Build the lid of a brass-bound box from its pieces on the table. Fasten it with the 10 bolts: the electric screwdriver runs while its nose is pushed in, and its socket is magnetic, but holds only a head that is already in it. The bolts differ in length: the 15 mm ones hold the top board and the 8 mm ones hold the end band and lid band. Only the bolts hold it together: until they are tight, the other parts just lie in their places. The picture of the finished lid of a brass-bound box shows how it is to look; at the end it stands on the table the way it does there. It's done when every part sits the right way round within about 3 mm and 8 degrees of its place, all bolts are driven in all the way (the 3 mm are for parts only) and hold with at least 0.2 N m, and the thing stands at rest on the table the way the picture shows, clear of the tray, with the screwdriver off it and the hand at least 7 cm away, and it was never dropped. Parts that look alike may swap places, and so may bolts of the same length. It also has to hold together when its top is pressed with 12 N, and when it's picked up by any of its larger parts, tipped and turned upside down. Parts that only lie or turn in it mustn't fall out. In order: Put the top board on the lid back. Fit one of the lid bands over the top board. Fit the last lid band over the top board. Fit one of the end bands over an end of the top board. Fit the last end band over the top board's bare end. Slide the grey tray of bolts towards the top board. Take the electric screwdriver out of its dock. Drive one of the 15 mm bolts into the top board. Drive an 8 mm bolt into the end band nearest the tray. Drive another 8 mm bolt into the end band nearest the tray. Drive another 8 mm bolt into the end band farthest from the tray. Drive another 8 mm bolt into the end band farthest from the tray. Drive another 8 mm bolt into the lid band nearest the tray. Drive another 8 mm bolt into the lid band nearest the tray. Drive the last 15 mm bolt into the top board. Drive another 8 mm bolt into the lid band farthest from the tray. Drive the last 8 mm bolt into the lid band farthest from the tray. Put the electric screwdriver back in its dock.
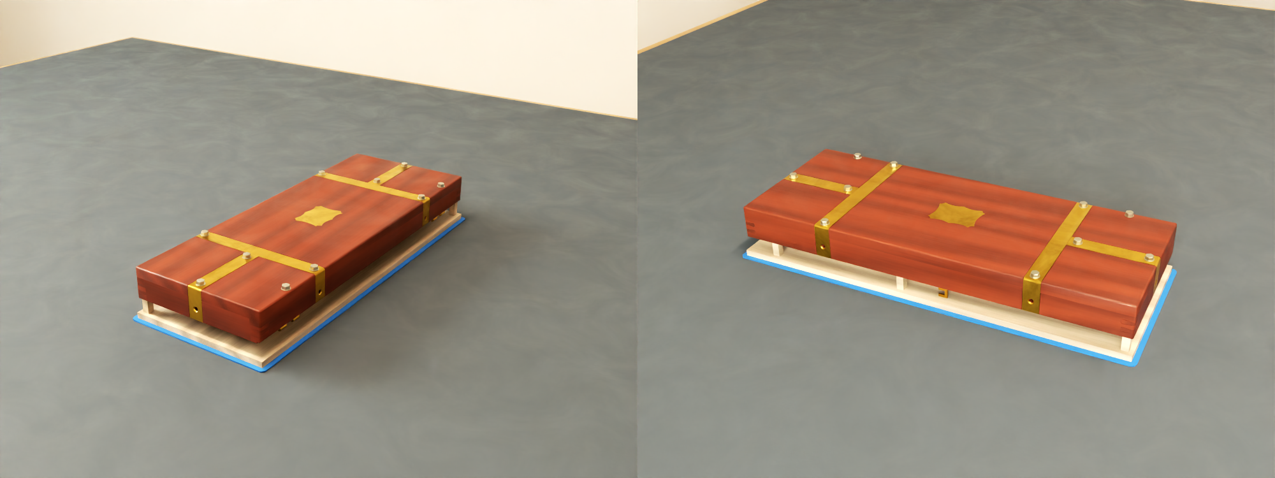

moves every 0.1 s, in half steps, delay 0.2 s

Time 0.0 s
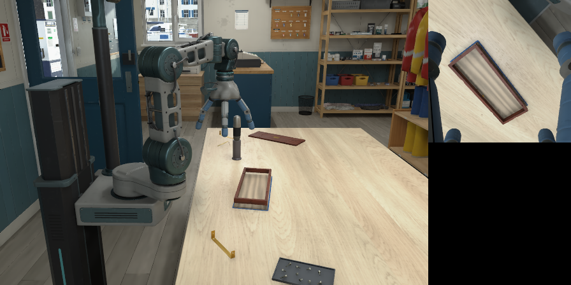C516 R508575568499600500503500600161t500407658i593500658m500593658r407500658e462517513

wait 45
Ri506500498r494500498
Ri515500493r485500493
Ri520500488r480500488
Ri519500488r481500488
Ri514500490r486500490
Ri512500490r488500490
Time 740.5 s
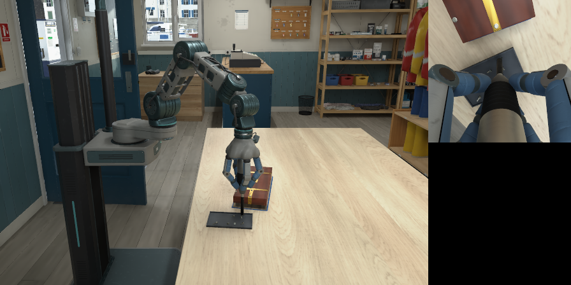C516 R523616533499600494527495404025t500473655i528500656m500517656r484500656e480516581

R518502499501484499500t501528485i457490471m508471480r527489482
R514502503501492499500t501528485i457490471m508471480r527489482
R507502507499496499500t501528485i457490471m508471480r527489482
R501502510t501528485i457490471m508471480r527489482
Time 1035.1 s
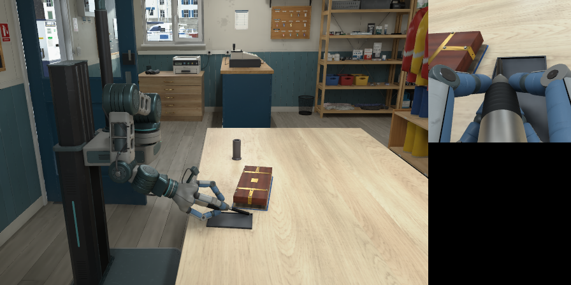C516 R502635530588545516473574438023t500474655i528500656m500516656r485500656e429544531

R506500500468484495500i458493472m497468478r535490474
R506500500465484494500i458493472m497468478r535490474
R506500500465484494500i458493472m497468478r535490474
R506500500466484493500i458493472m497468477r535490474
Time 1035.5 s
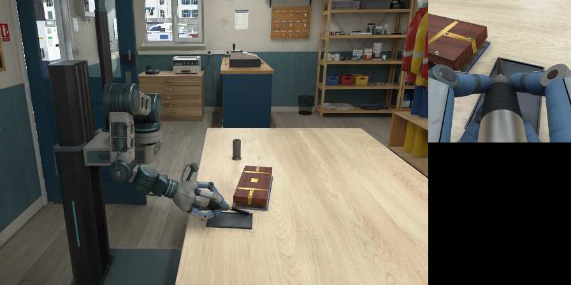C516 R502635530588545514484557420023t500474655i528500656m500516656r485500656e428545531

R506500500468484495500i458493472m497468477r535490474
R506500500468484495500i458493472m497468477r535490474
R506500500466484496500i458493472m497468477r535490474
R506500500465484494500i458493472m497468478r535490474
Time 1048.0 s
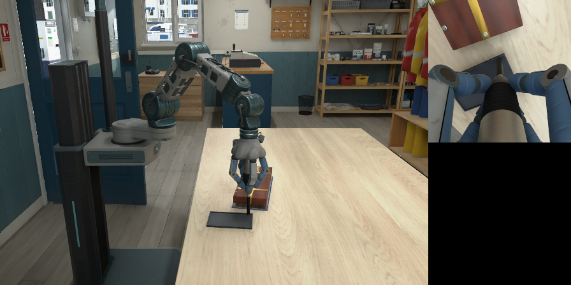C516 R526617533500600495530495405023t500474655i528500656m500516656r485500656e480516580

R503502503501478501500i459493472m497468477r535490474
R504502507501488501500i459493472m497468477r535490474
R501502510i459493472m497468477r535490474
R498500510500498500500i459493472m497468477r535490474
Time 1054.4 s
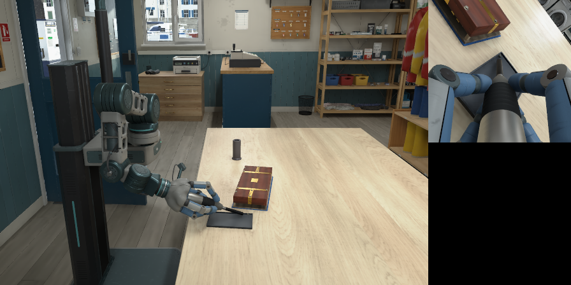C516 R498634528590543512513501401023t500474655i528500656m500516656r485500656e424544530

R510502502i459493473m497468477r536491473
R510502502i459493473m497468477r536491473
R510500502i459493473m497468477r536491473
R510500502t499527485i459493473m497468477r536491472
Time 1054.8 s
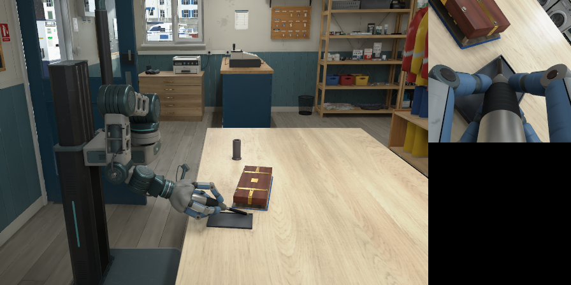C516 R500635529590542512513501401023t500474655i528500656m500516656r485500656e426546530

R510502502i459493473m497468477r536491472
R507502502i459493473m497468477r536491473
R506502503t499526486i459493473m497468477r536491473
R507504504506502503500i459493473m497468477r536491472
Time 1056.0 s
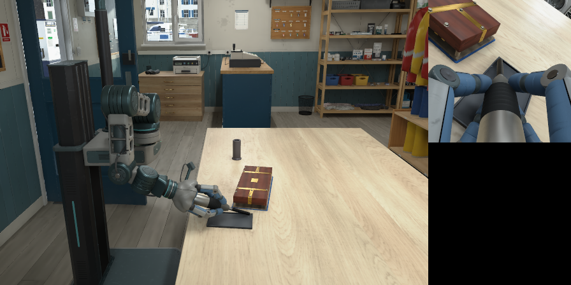C516 R502635530589543513498532405023t500474655i528500655m500516656r485500656e428546530

R503502506534514510500t499526485i460493473m497468476r536491472
R503502506534514510500t499526486i460493473m497468477r536491472
R503502506534514510500i460493473m497468477r536491472
R504502504534514510500i460493474m497468477r536491472
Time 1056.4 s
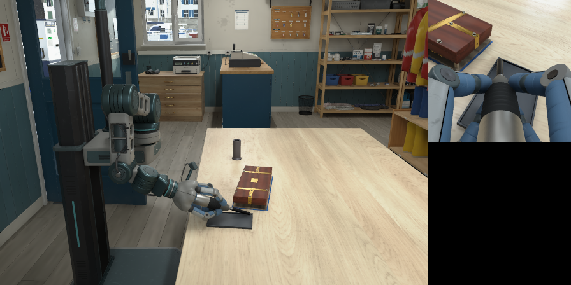C516 R502635530589544514486554417023t500474655i528500655m500516656r485500656e428545530

R503502503534514510500i460493474m497468477r536491472
R503502503534514510500i460493474m497468477r536491472
R503502503534514510500i460493474m497468477r536491472
R504502504534514510500i460493474m497468477r536491472
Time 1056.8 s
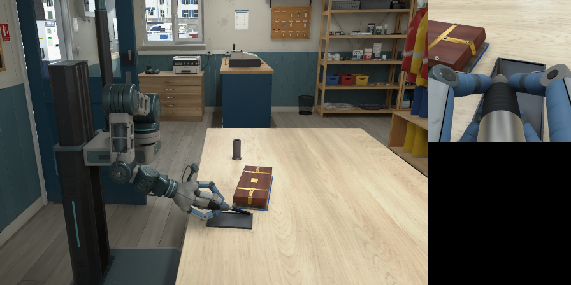C516 R502635530588545515475571434023t500474655i528500655m500516656r485500656e428545530

R504502504534514510500i460493474m497468477r536491472
R504502504534514510500i460493474m497468477r536491472
R504502504534514510500i460493474m497468477r536491472
R504500504534514510500i460493474m497468477r536491472
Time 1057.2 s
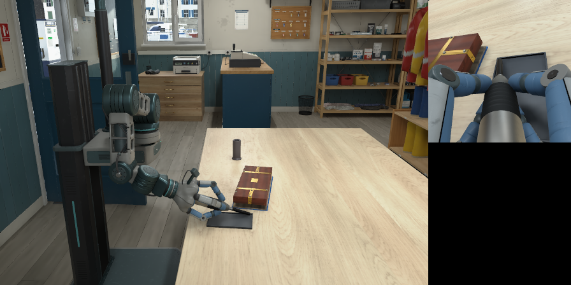C516 R502635531588545517466583456023t500474655i528500655m500516656r485500656e429545530

R504500504534514510500i460493474m497468477r536491472
R503500503527510508500i460493474m497468477r536491472
R503502503514504506500i460493474m497468477r536491472
R503502503497498503500i460493474m497468477r536491472
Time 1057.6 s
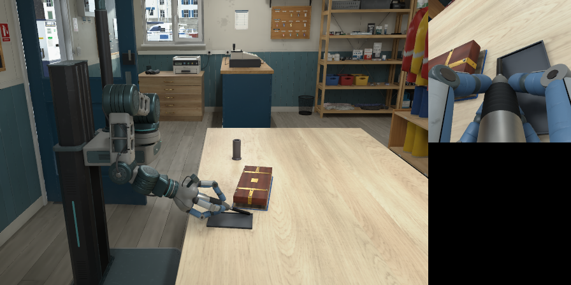C516 R502635531588544518459589480023t500474655i528500655m500516656r485500656e429545530

R504502502482492501500i460493474m497468477r536491472
R504502502470486498500i460493474m497468477r536491472
R504502502466484496500i460493474m497468477r536491472
R504502502466484496500i460493474m497468477r536491472
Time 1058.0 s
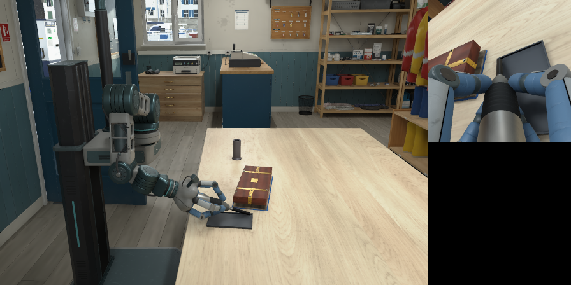C516 R502635531588545517462587469023t500474655i528500655m500516656r485500656e429545530

R503500500466484496500i460493474m497468477r536491472
R503500500466484496500i460493474m497468477r536491472
R504500502466484496500i460493474m497468477r536491472
R506500500466484496500i460493474m497468477r536491472
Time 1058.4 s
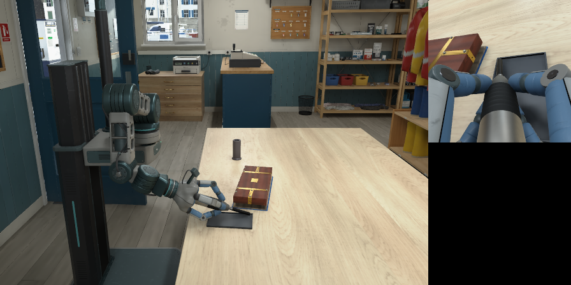C516 R502635530588545516470578445023t500474655i528500655m500516656r485500656e429544531

R504500499466484496500i460493474m497468477r536491472
R504500499466482496500i460493474m497468477r536491472
R504500499466484496500i460493474m497468477r536491472
R503500500466484496500i460493474m497468477r536491472
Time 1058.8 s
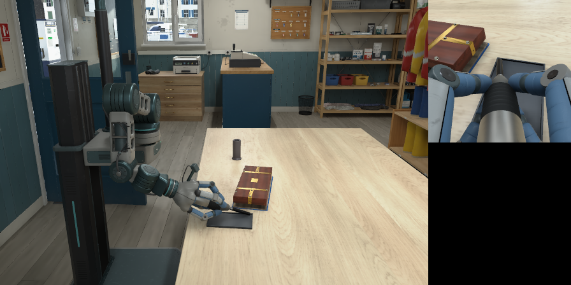C516 R502635530588545515480563425023t500474655i528500655m500516656r485500656e429544531

R503500500468484495500i460493474m497468477r537491471
R504500502468484495500i460493474m497468477r537491471
R506500500466484496500i460493474m497468477r536491472
R506498500465484494500i460493474m497468477r536491472
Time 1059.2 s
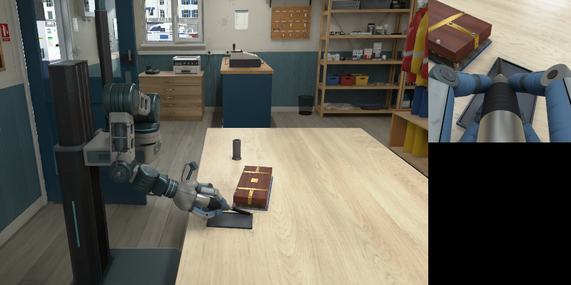C516 R502635530589544513492544411023t500474655i528500655m500516656r485500656e428545531

R504498502465484494500i460493474m497468477r536491472
R504498502468484495500i460493474m497468477r536491472
R504498502468484495500i460493474m496468477r536491472
R504498502470484495500i460493474m496468477r536491472
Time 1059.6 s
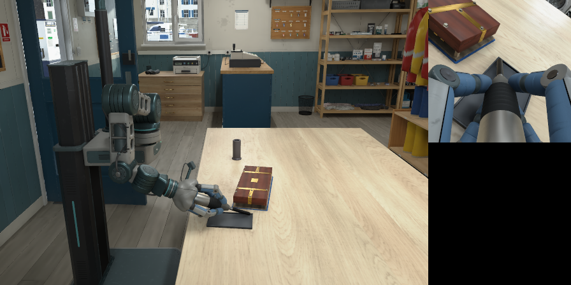C516 R502635529589544512503521402023t500474655i528500655m500516656r485500656e428545531

R504498502475488496500i460493474m496468477r536491472
R504498502482492498500i460493474m496468477r536491472
Ri460493474m496468477r536491472
R504500502497498500500i460493474m496468477r536491471
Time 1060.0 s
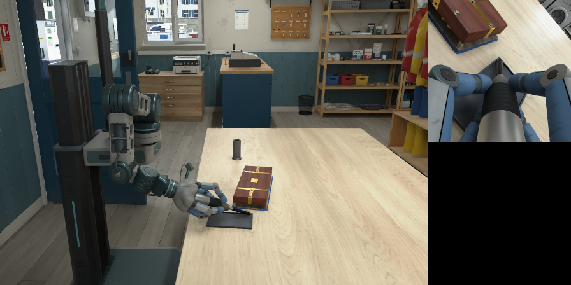C516 R503634529590543512512502401023t500474655i528500655m500516656r485500656e428545531

Rt499526486i460493474m496468477r536491471
Rt499526486i460493474m496468477r536491471
Rt499526486i460493474m496468477r536491472
Rt499526486i460493474m496468477r536491472
Rt499526486i460493475m496468477r536491472
Rt499526486i460493474m496468477r536491471
R500498503t499526486i460493474m496468477r537491471
R496494501t499526486i460493475m496468477r536491472
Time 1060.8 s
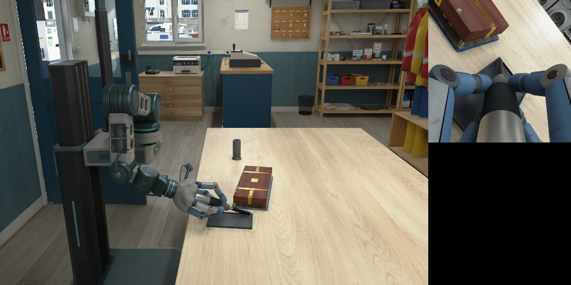C516 R503634529590543512512501401023t500474655i528500655m500516656r485500656e428545531

R487492498t499526486i460493475m496468477r536491472
R477492496t499526486i460493475m496468477r536491472
R471492492t499526486i460493474m496468477r537491471
R469492493t499526486i460493475m496468477r537491471
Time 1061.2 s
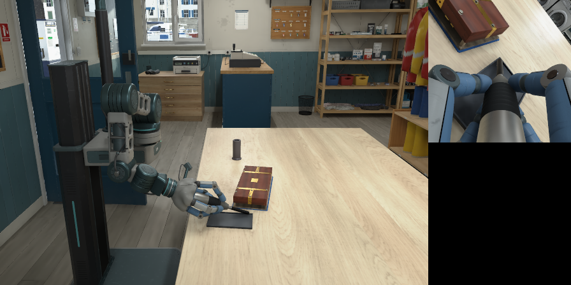C516 R500634529590543512513501401023t500474655i528500656m500516656r485500656e426544531

R476492495t499526486i460493475m496468477r536491472
Rt499526486i460493475m496468477r536491472
R497498500t499526486i460493475m496468477r536491472
Rt499526486i460493475m496468477r537491471
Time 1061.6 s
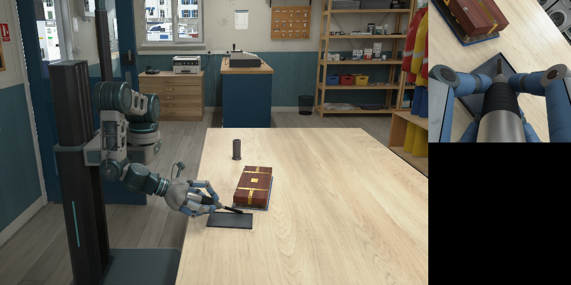C516 R496632528590543512513501401023t500474655i528500656m500516656r485500656e422543531

Rt499526486i461493475m496468477r537491471
Rt499526486i461493475m496468477r536491472
Rt499526486i461493475m496468477r536491472
Rt499526486i461493475m496468477r537491471
Rt499526486i461493475m496468477r537491471
Rt499526486i461493475m496468477r537491471
Rt499526486i461493475m496468477r536491472
Rt499526486i461493475m496468477r536491472
Rt499526486i461493475m496468477r537491471
Rt499526486i461493475m496468477r537491471
Rt499526486i461493475m496468477r537491471
Rt499526486i461493475m496468477r536491471
Rt499526486i461493475m496468477r536491471
Rt499526486i461493475m496468477r537491471
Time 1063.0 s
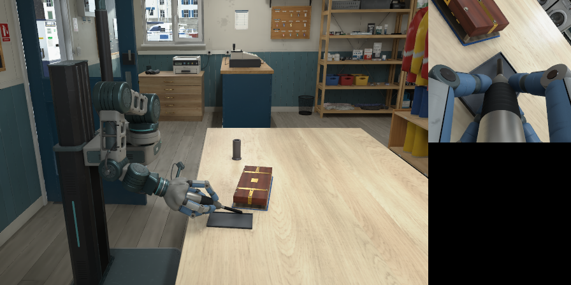C516 R496632528590543512513501401023t500474655i528500656m500516656r485500656e422543531

Rt499526486i461493475m496468477r537491471
Rt499526486i461493475m496468477r537491471
Rt499526486i461493475m496468477r536491471
Rt499526486i461493475m496468477r536491471
Rt499526486i461493475m496468477r537491471
Rt499526486i461493475m496468477r537491471
Rt499526486i461493475m496468477r537491471
Rt499526486i461493475m496468477r537491471
Rt499526486i461493475m496468477r537491471
Rt499526486i461493475m496468477r537491471
Rt499526486i461493475m496468477r537491471
Rt499526486i461493475m496468477r537491471
Rt499526486i461493475m496468477r537491471
Rt499526486i461493475m496468477r537491471
Rt499526486i461493475m496468477r537491471
Rt499526486i461493475m496468477r537491471
Rt499526486i461493475m496468477r537491471
Rt499526486i461493475m496468477r537491471
Rt499526486i461493475m496468477r537491471
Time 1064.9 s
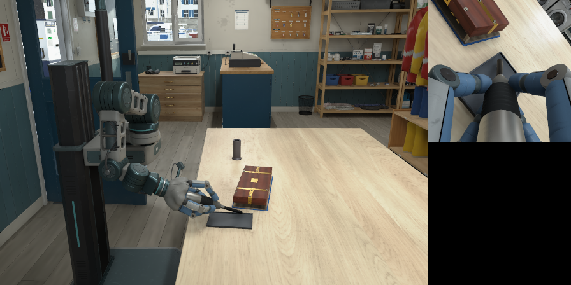C516 R496632528590543512513501401023t500474655i528500656m500516656r485500656e422543531

Rt499526486i461493475m496468477r537491471
Rt499526486i461493475m496468477r537491471
Rt499526486i461493475m496468477r537491471
Rt499526486i461493475m496468477r537491471
Rt499526486i461493475m496468477r537491471
Rt499526486i461493475m496468477r537491471
Rt499526486i461493475m496468477r537491471
Rt499526486i461493476m496468477r537491471
Rt499526486i461493476m496468477r537491471
Rt499526486i461493476m496468477r537491471
Rt499526486i461493476m496468477r537491471
Rt499526486i461493476m496468477r537491471
Rt499526486i461493476m496468477r537491471
R500496500t499526486i461493476m496468477r537491471
R506474500498500510500t499526486i461493476m496468477r537491471
R511444503495498524500t499526486i461493476m496468477r537491471
R521418508493498537500t499526486i461493476m496468477r537491471
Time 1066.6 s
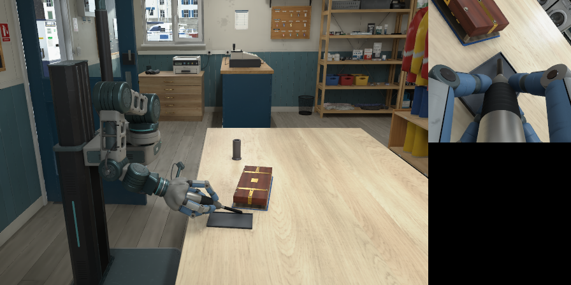C516 R496632528589544512513501401023t500474655i528500656m500516656r485500656e423540532

R529406514491498544500t499526486i461493476m496468477r537491471
R537412525491498544500t499526486i461493476m496468477r537491471
R547430541491496541500t499526486i461493476m496468477r537491471
R554452559490494534500t499526486i461493476m496468477r537491471
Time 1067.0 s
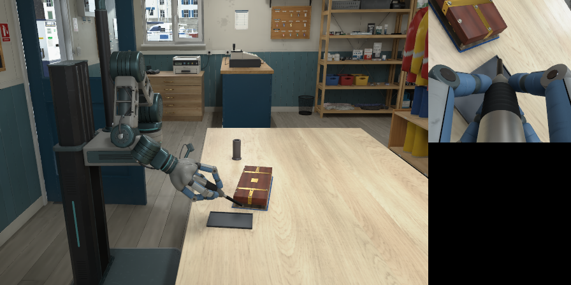C516 R500616529575566510514499401023t500474655i528500656m500516656r485500656e438512556

R560468573490492528500t499526486i461493476m496468477r537491471
R561476580492490527500t499526486i461493476m496468477r537491471
R561478583492490527500t499526486i461493476m496468477r537491471
R561478583491490525500t499526486i461493476m496468477r537491471
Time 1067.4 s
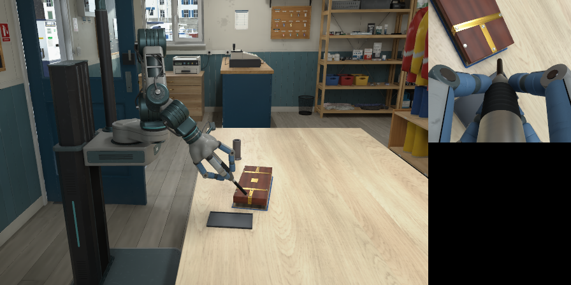C516 R511608543557582508519496402023t500474655i528500656m500516656r485500656e451503581

R562480584491490525500t499526486i461493476m496468477r537491471
R562482584491490525500t499526486i461493476m496468477r537491471
R562484584491490525500t499526486i461493476m496468477r537491471
R563486586491490525500t499526486i461493476m496468477r537491471
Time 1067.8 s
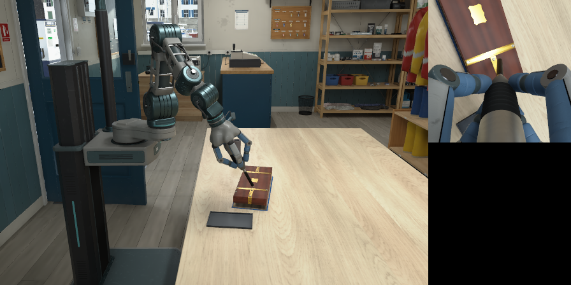C516 R523605560539592506527495404023t500474655i528500656m500516656r485500656e459501598

R563488589491490525500t499526486i461493476m496468477r537491471
R566490589491490525500t499526486i461493476m496468477r537491471
R565490587491490525500t499526486i461493476m496468477r537491471
R563494586492490524500t499526486i461493476m496468477r537491471
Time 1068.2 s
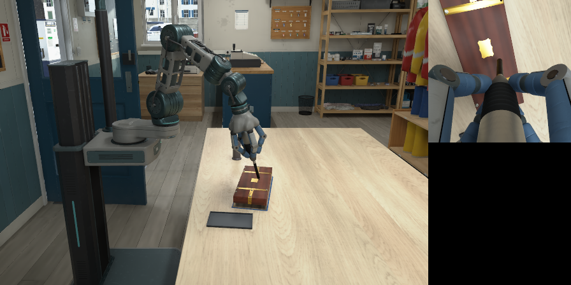C516 R536603579521598502535494407023t500474655i528500656m500516656r485500656e470503609

R561496583491492522500t499526486i461493476m496468477r537491471
R549498567492494518500t499526486i461493476m496468477r537491471
R535498549495494513500t499526486i461493476m496468477r537491471
R518496525t499526486i461493476m496468477r537491470
